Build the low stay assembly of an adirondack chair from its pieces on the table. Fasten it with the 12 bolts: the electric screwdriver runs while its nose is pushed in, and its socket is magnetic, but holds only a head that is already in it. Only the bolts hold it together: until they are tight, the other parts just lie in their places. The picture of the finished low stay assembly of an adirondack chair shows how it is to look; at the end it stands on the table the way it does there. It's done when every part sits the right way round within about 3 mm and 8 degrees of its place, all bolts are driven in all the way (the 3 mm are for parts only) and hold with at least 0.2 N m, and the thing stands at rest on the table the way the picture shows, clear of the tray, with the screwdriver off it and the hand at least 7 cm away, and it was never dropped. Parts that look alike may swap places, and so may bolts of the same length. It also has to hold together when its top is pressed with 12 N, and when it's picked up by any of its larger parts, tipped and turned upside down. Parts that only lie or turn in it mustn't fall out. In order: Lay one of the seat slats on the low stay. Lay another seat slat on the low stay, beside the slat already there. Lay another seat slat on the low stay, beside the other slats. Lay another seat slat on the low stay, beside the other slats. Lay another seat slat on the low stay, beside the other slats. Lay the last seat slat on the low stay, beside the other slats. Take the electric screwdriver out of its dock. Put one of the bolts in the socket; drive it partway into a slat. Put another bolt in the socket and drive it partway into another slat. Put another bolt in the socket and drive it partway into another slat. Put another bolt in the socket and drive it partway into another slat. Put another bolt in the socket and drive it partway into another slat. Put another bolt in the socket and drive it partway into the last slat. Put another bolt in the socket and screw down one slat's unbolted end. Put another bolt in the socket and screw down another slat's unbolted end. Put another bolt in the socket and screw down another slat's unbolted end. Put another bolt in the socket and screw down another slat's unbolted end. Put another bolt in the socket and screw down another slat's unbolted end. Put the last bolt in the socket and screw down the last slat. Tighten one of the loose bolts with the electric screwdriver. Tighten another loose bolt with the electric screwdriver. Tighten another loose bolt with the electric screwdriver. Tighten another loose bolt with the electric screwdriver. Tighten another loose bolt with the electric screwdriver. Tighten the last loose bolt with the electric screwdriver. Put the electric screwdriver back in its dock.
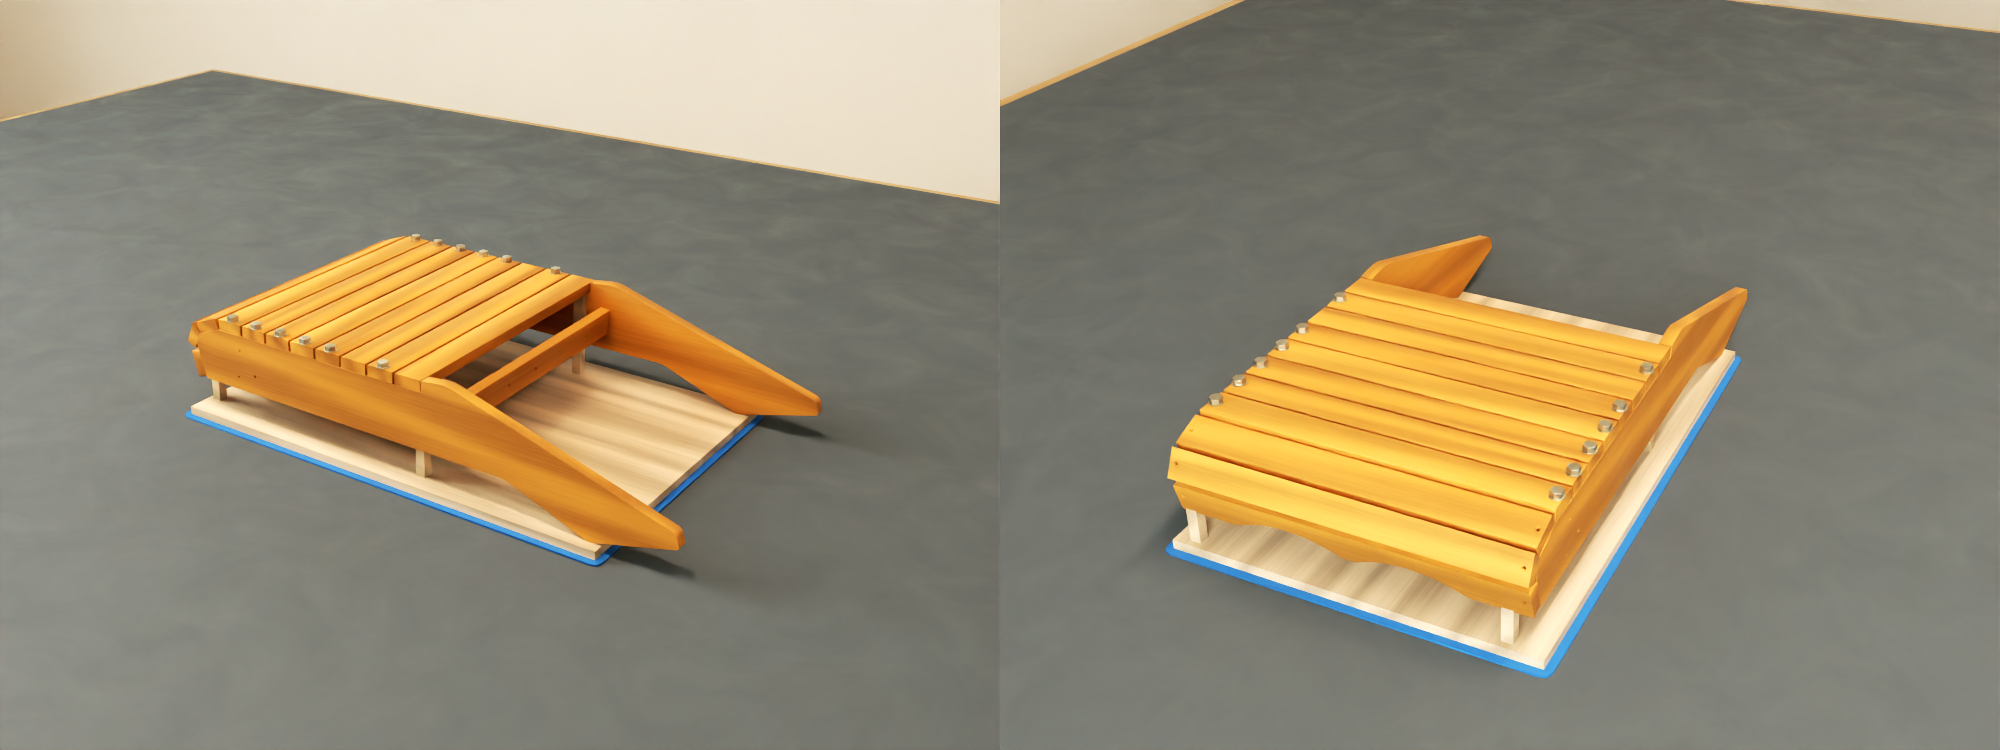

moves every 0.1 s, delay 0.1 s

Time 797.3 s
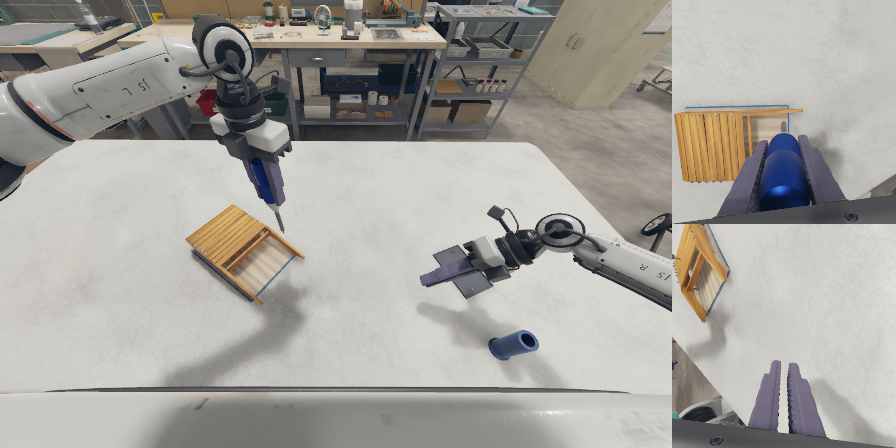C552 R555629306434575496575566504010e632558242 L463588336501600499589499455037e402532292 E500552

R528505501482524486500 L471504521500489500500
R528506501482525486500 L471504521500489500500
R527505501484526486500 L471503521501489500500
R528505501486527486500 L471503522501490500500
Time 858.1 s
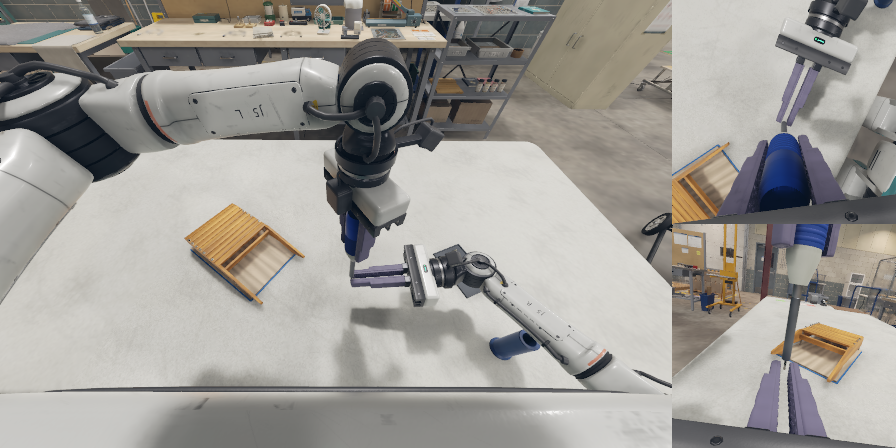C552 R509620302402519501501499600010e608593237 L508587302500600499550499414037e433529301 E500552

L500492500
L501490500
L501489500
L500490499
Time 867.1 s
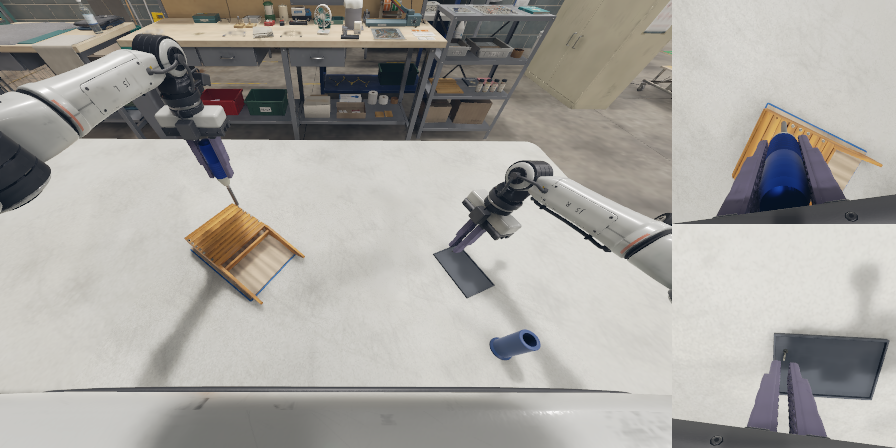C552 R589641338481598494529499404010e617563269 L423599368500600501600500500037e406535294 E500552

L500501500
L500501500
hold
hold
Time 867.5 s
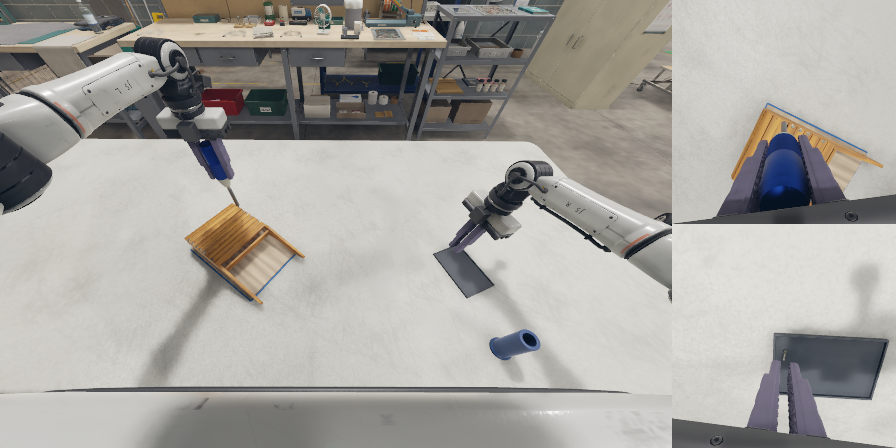C552 R589641338481598494529499404010e617563269 L423600368500600501600500500037e406535294 E500552

L501498499500500500500
hold
hold
hold
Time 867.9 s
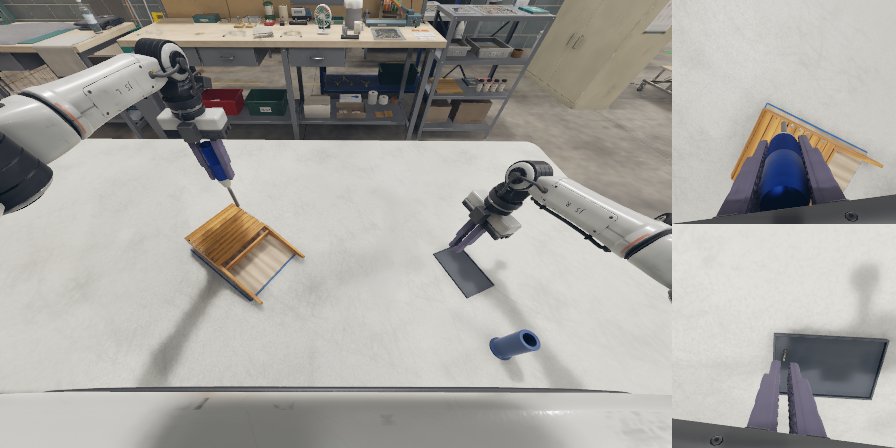C552 R589641338481598494530499404010e617563269 L423600368501600501600499500037e406535294 E500552

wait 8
L500499500
L500500500
hold
hold
L500499500
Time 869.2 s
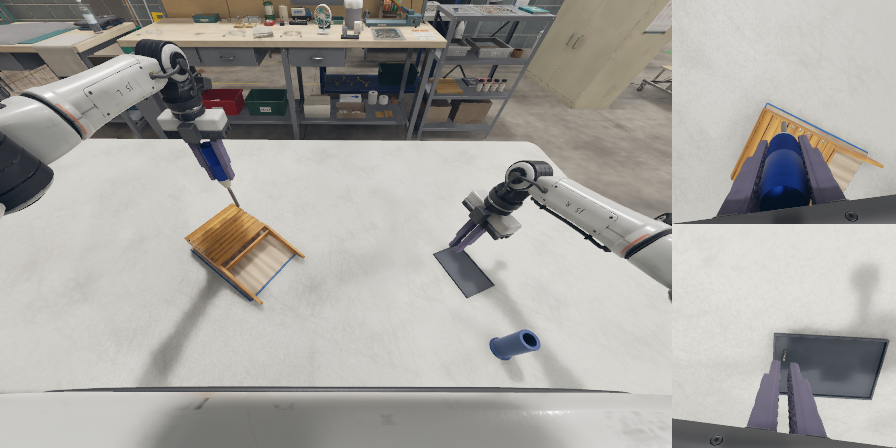C552 R589641338481598494529499404010e617563269 L423600368501600500600499500037e406535294 E500552

L500500500
L500501500
L500501500
hold
hold
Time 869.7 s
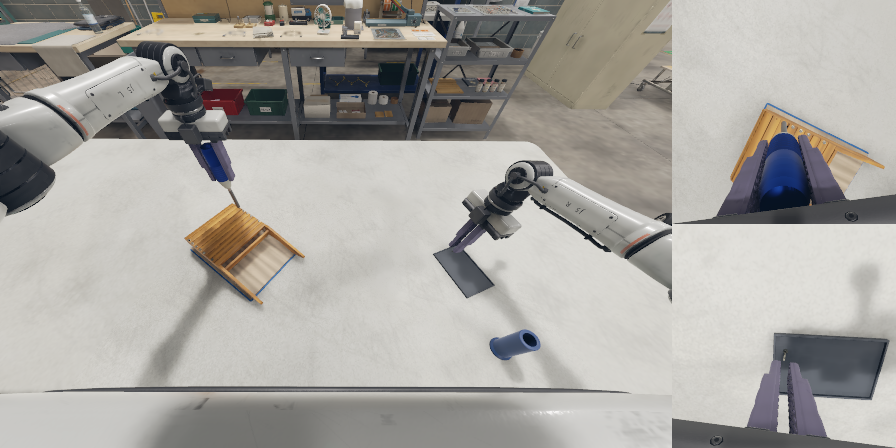C552 R589641338481598494529499404010e617563269 L423601368501600500600499500037e406536294 E500552

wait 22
L500499499
L502499498
L504500497
hold
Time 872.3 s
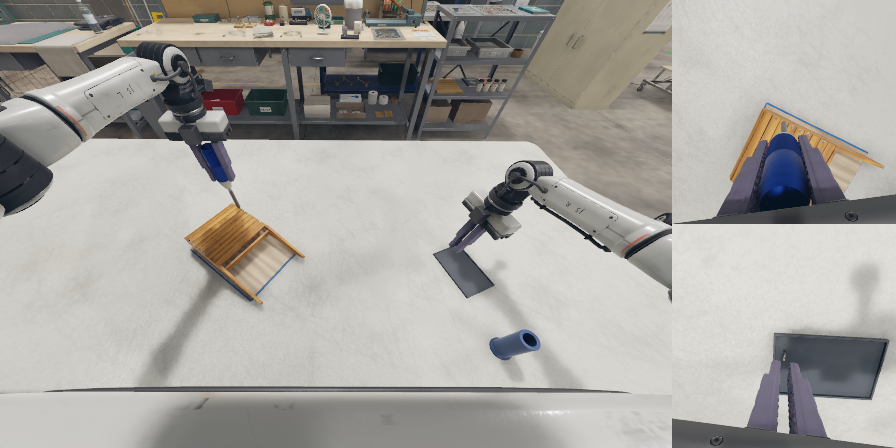C552 R589641338481598494529499404010e617563269 L423601367500600501600500500037e406536294 E500552

hold
L498500500
L496500502
L496500502
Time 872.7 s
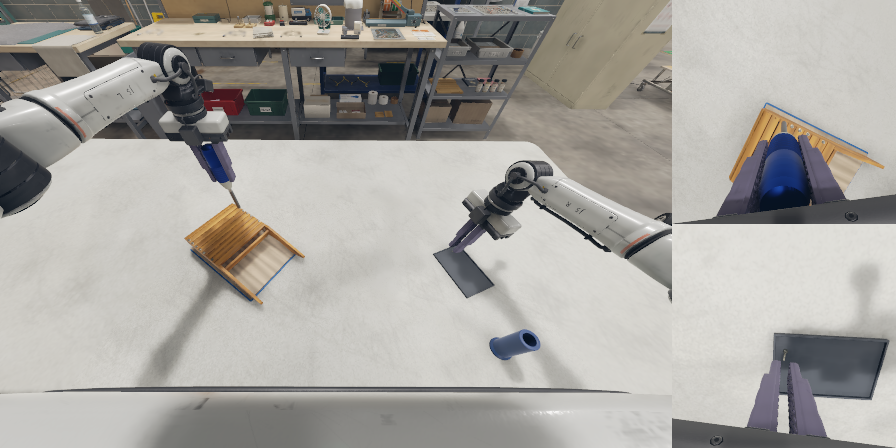C552 R589641338481598494529499404010e617563269 L423601368501600501600499500037e406536294 E500552

L498500501
L500500499
L502500499
L501500499
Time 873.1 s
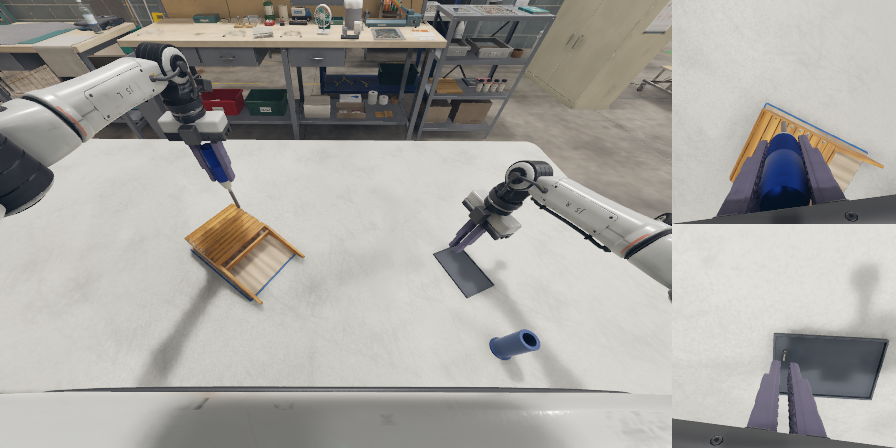C552 R589641338481598494529499404010e617563269 L423601368501600501600499500037e406536294 E500552

hold
hold
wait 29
L500502500
L500503500
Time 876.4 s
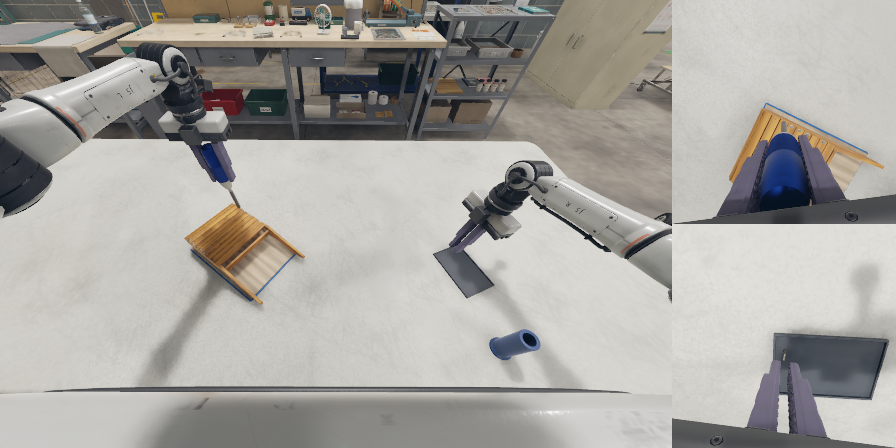C552 R589641338481598494529499404010e617563269 L423601368501600501600499500037e405536294 E500552

L500504500
L500505500
L500505500
L500505500
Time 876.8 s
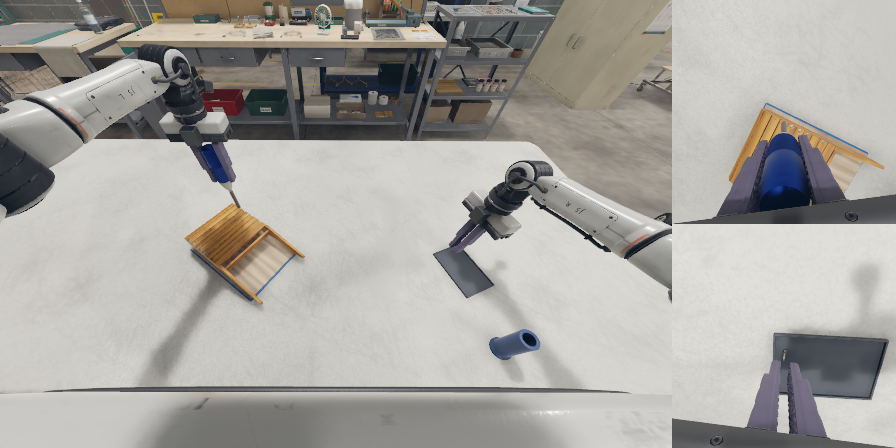C552 R589641338481598494529500404010e617563269 L423602368501600501600499500037e406536294 E500552

hold
hold
hold
hold
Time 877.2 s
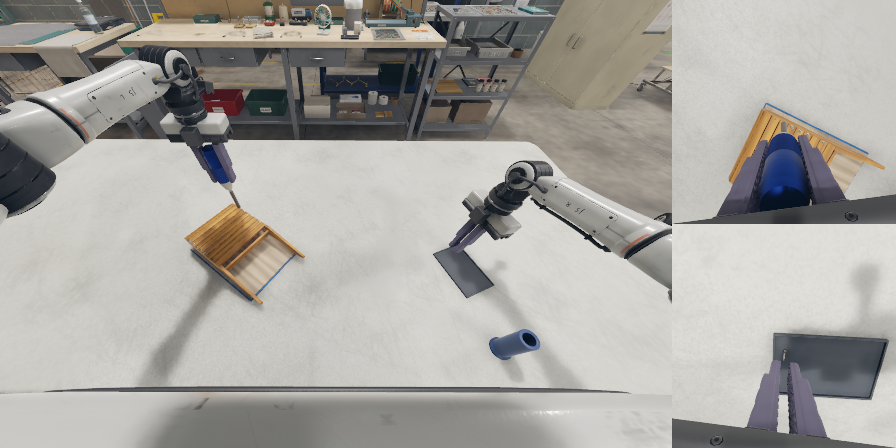C552 R589641338481598494529500404010e617563269 L423602368501600501600499500037e406536294 E500552

L500505500
hold
hold
hold
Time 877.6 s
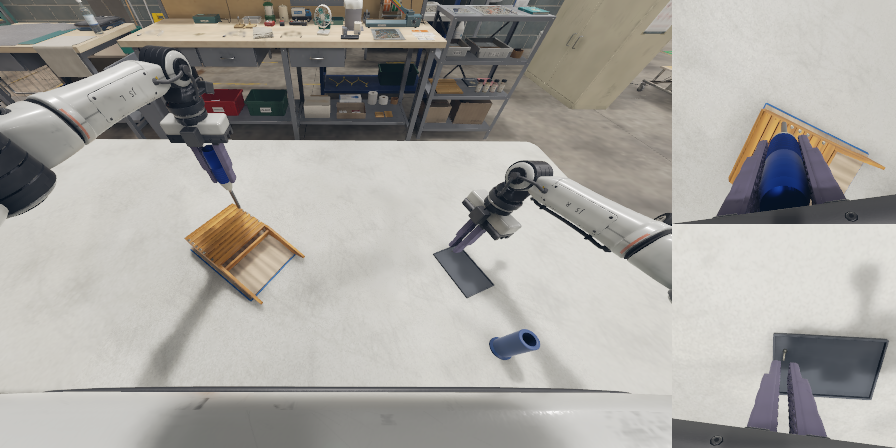C552 R589641338481598494530500404010e617563269 L423603368501600501600499501037e406536294 E500552

hold
hold
hold
L500505499
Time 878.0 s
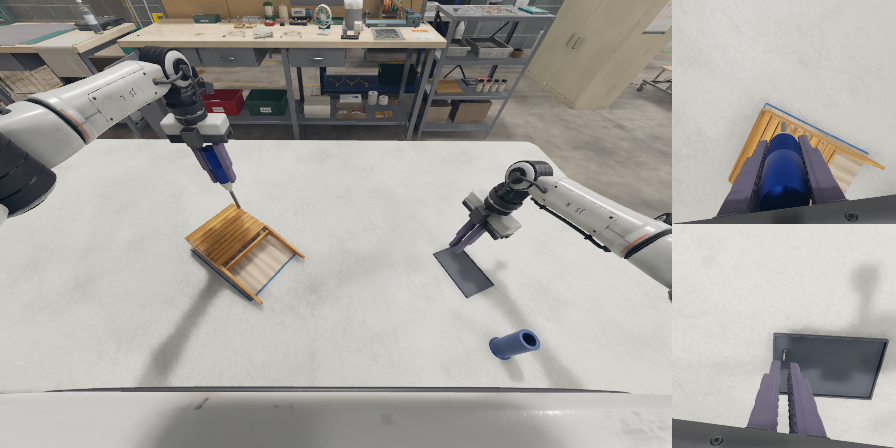C552 R589641338481598494530500404010e617563269 L423603368501600501600499501037e406536294 E500552

hold
hold
R500501500
hold
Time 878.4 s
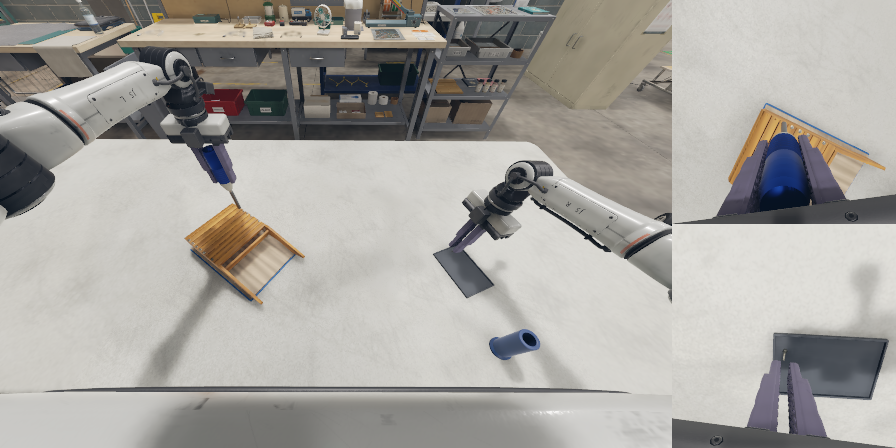C552 R589641338481598494529500404010e617563269 L423603368501600501600499500037e405537294 E500552

hold
L500505500
hold
hold
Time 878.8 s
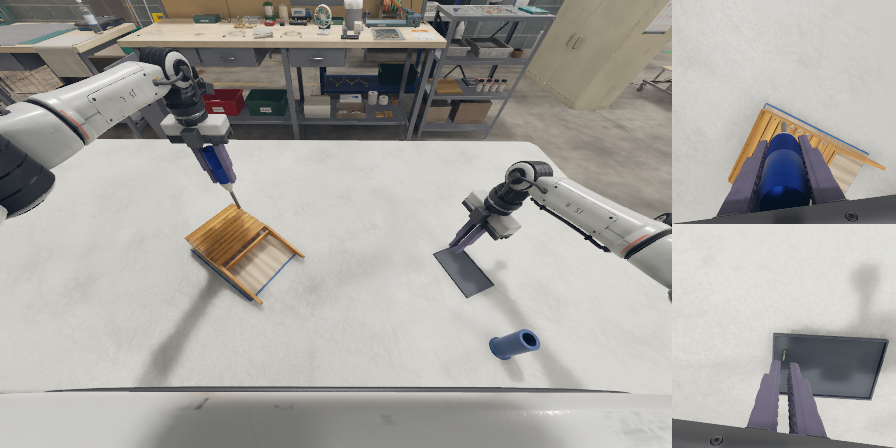C552 R589641338481598494530500404010e617563269 L423603368501600501600499501037e406537294 E500552

hold
hold
hold
L500505500
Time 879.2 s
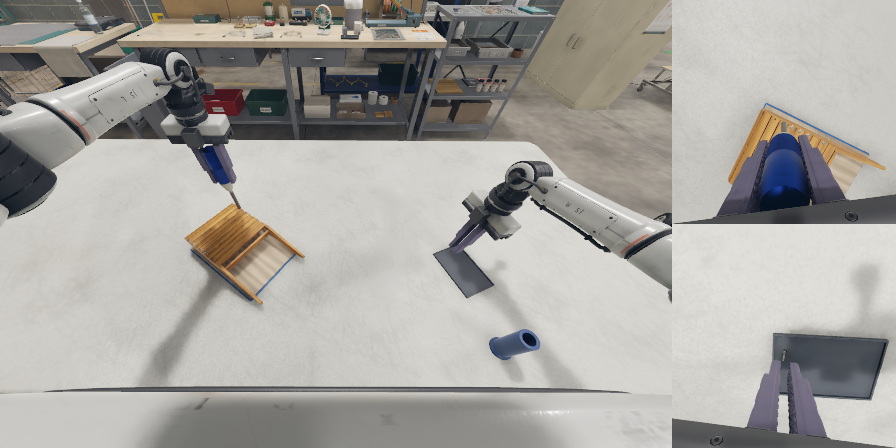C552 R589641338481598494529500404010e617563269 L423603368501600501600499501037e406537294 E500552

hold
hold
hold
hold
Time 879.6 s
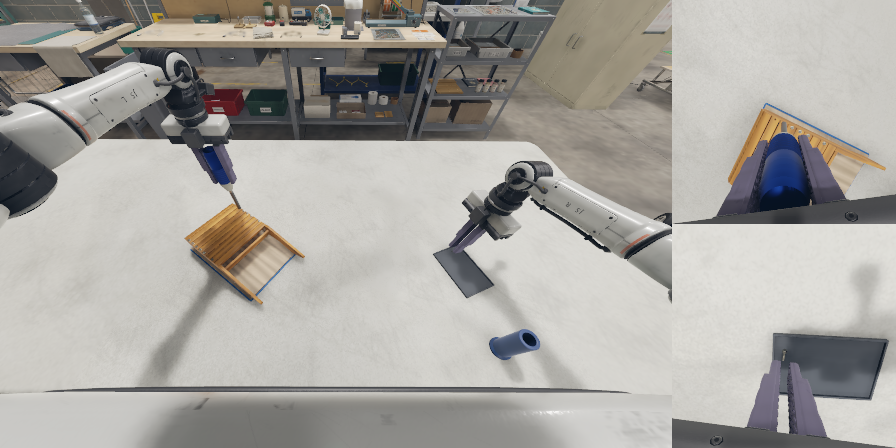C552 R589641338481598494529500404010e617563269 L423603368501600501600499501037e406537294 E500552

L500505499
hold
hold
hold
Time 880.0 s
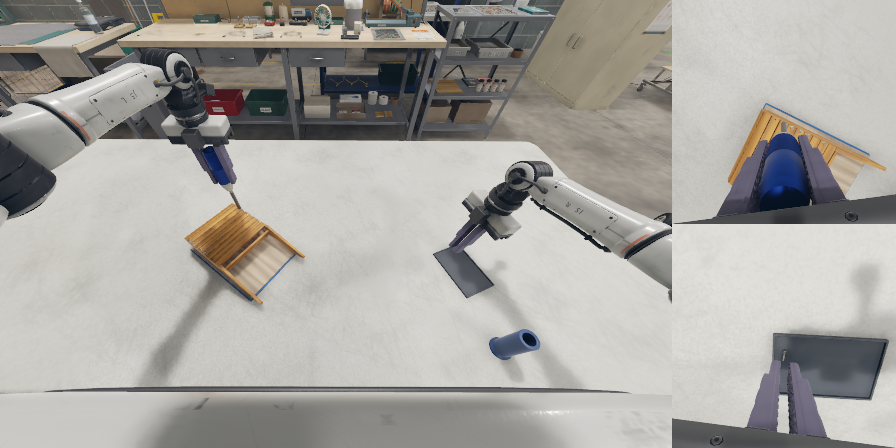C552 R589641338481598494529500404010e617563269 L423603368500600501600500501037e405537294 E500552

hold
hold
L500505500
hold
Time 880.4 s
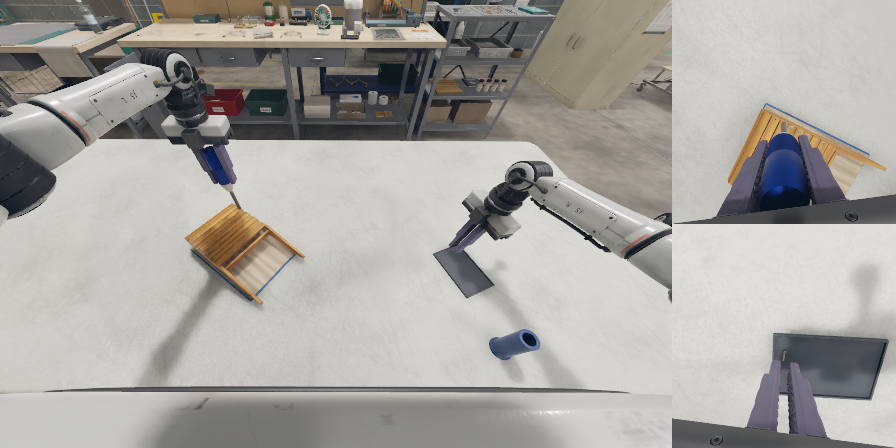C552 R589641338481598494529500404010e617563269 L423603368501600501600499501037e405537294 E500552

hold
hold
hold
hold
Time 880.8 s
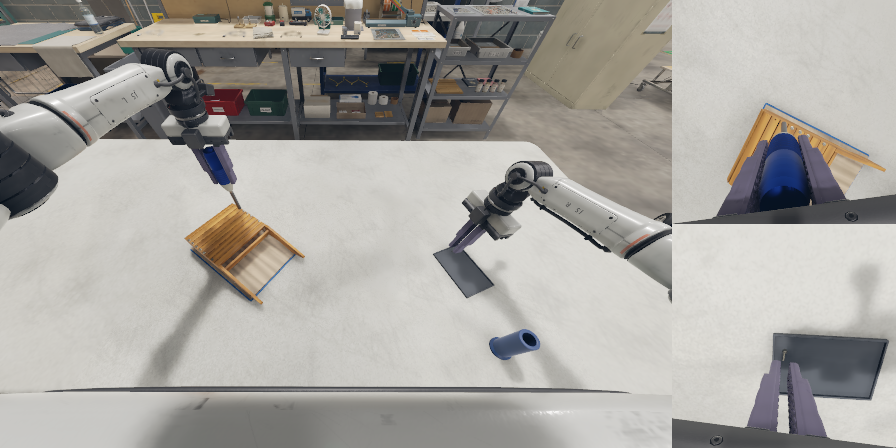C552 R589641338481598494529500404010e617563269 L423604368501600501600499501037e406537294 E500552

hold
hold
Le500507500
hold
hold
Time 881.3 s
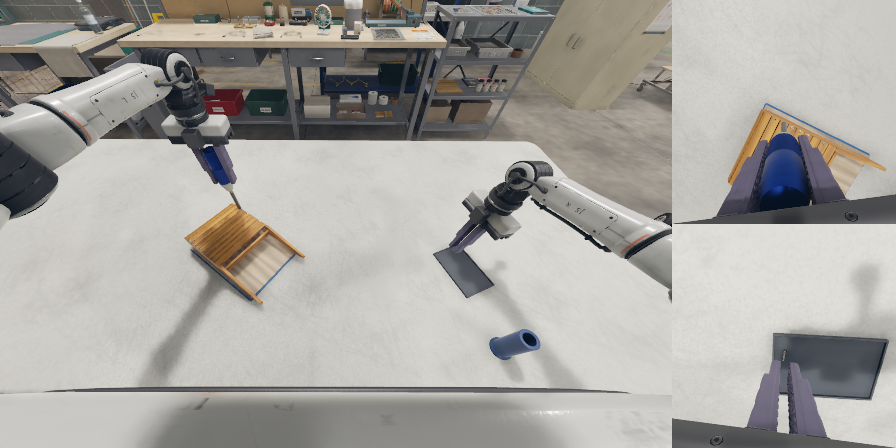C552 R589641338481598494529500404010e617563269 L423603368501600501600499501037e406537294 E500552

hold
hold
hold
hold
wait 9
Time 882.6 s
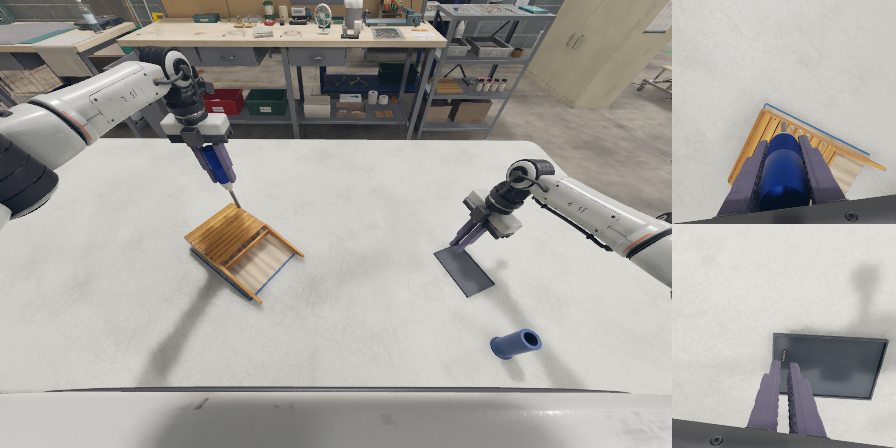C552 R589640338481598494529500404010e617563269 L423603368501600501600499501037e406537294 E500552

hold
hold
hold
hold
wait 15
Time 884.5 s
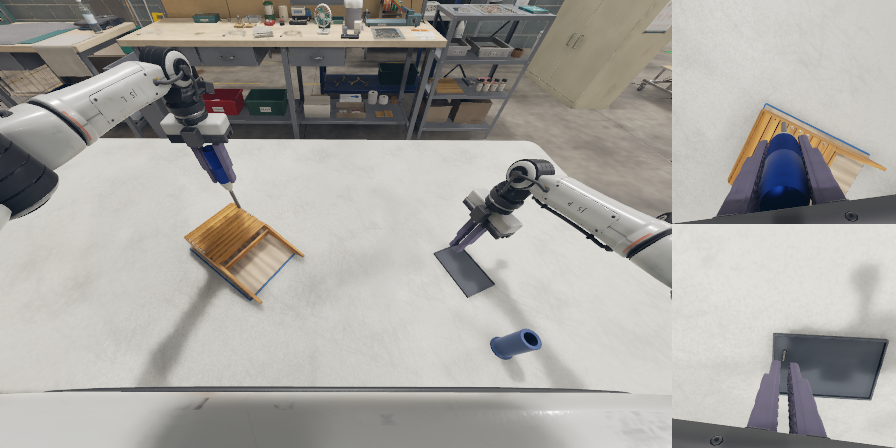C552 R589640338481598494529500404010e617562269 L423603368501600501600499501037e406537294 E500552

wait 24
R500500500500500500505
R501501501500501500500
R502504502
R503505503500501500500
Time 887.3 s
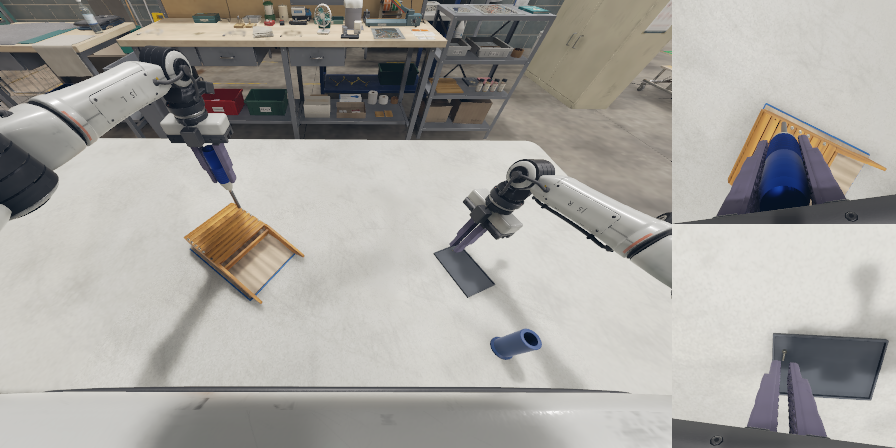C552 R589641338481598494529500404015e617563269 L423603368501600501600499501037e406537294 E500552

R503506502
R502506502500501500500
R500506501
R500505500
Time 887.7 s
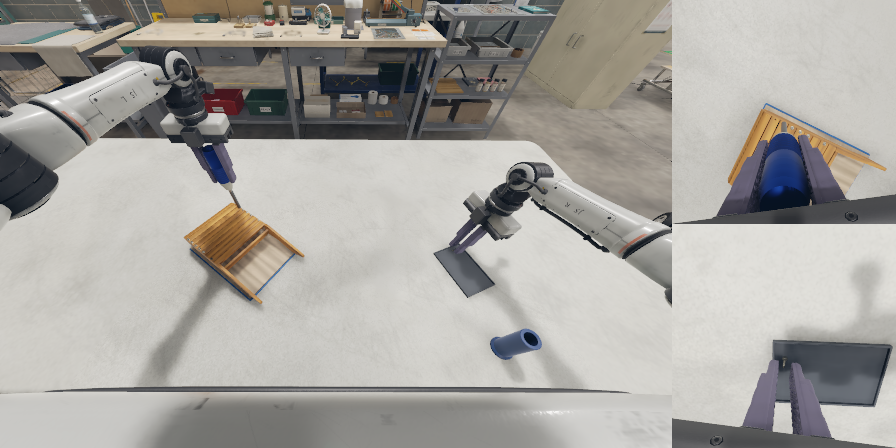C552 R590643339481598494528500404015e616563269 L423603368500600501600499501037e406537294 E500552

R500504500500500499503
R500504501
R500503501
hold
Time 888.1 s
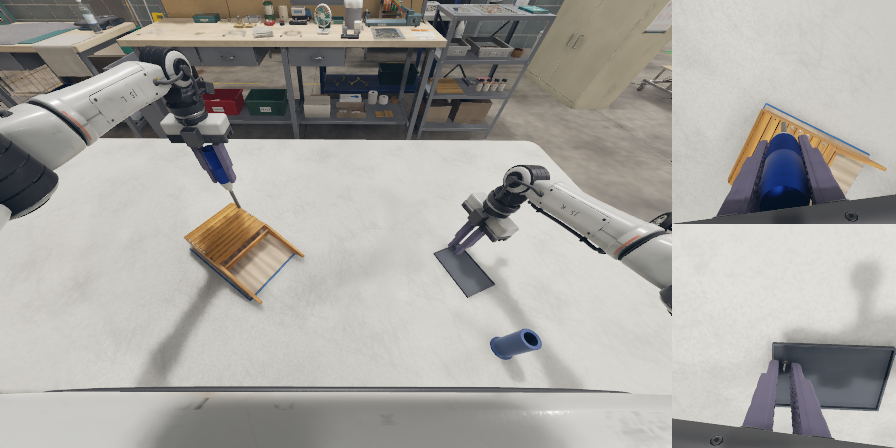C552 R590645339481598494527499404015e616564270 L423603368501600501600499501037e406537294 E500552

R500502500500500500503
R500502501500500500495
hold
R500502500500500500500
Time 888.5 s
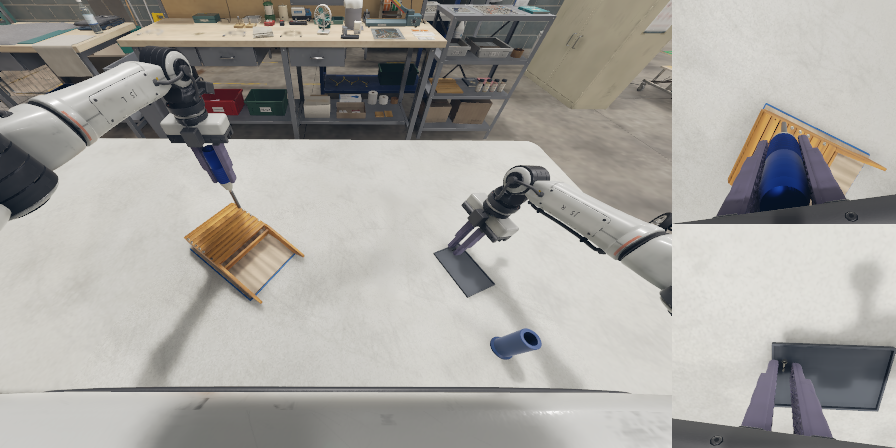C552 R590645339481598494527500404013e616564270 L423603368501600501600499501037e406537294 E500552

hold
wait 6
R500502500500500500495
hold
hold
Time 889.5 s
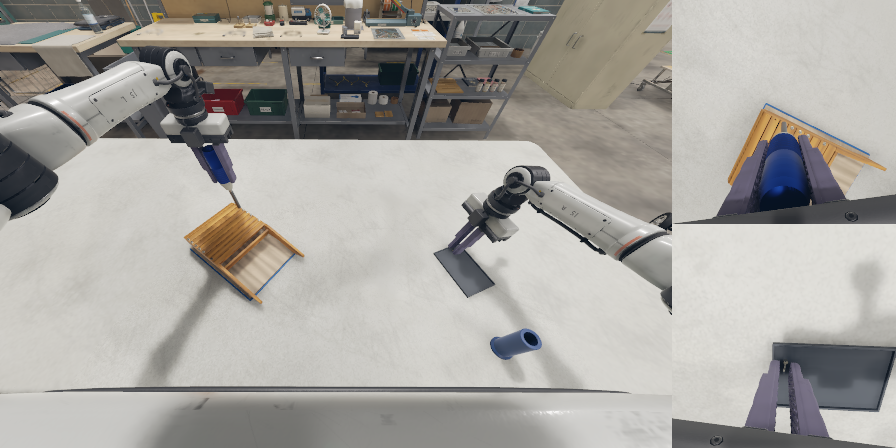C552 R590645339481598495528500404013e616564269 L423603368501600501600499501037e406537294 E500552

hold
hold
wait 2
R501502498
R502502496
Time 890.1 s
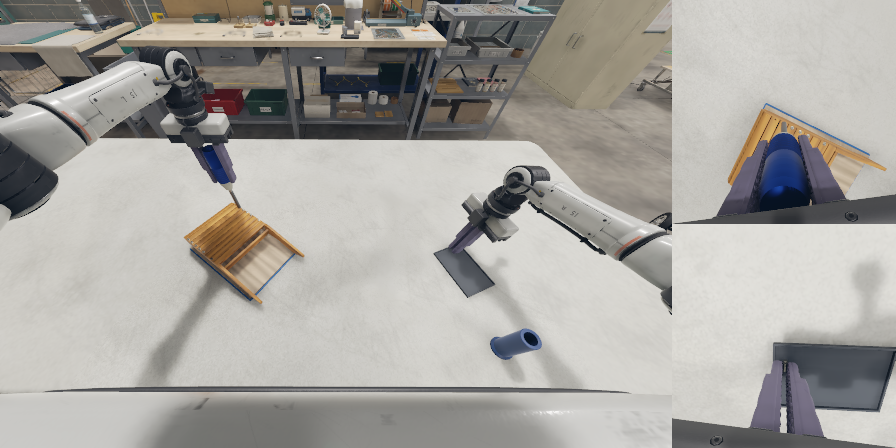C552 R590645339481598495528500404007e616564269 L423603368501600501600499500037e406537294 E500552

R503502494
R503502493
hold
R500501499499500500504
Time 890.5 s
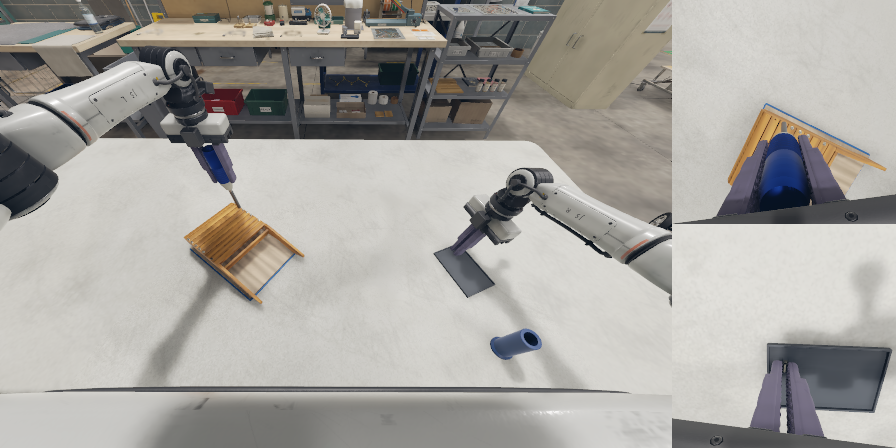C552 R591645337481598495528500404007e617564268 L423603368501600501600499501037e406537294 E500552

hold
hold
R500498500
R499494501501500499500
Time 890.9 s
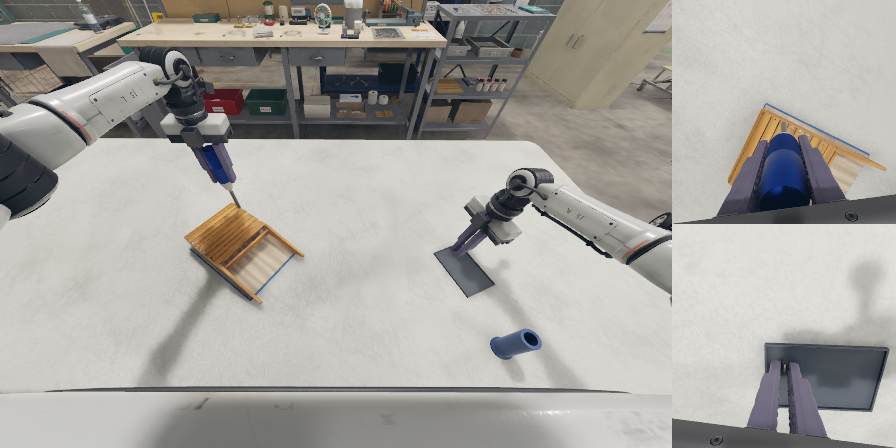C552 R591645337481598494528499404011e617564268 L423603368501600501600499500037e406537294 E500552

R497492501502500495500
R495493499502500492500
R494494498502500492500
R496496499502500494500
